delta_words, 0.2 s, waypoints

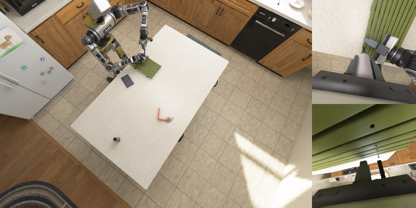R -56 1309 996, 59 57 57, -70 0 72, 0. L -86 1172 1022, 0 100 0, -59 0 -81, 34. Base. Camera 1364, 3 95 30, 100 -4 0

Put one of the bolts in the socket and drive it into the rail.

R left 1 down 1 tipaway 0 L right 5 up 7 near 4 close 10 B500500500
